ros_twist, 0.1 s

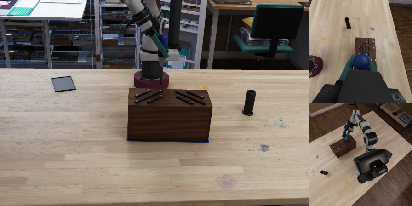R 385 10 315, 6 57 -82, 100 -10 0, 35. Camera 1669 -161 808, -87 9 -48, 8 100 4

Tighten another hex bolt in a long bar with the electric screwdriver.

twist: {linear: {x: 0.001, y: -0.004, z: -0.024}, angular: {x: 0.00, y: 0.00, z: 0.00}}
gripper: {position: 0.025}
